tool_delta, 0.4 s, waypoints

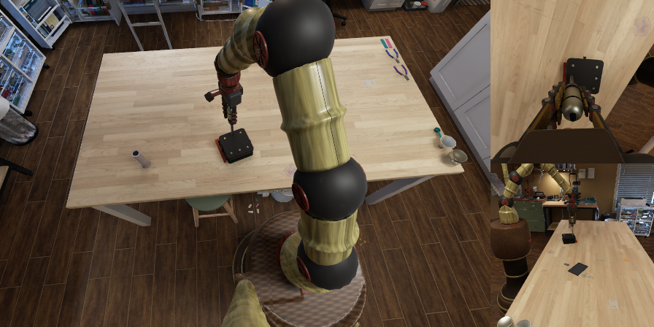R -57 768 569, -2 100 1, 49 2 -87, 32. Base. Camera 990, 0 91 42, 100 0 0

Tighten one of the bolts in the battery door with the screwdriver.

R500499504500500500468
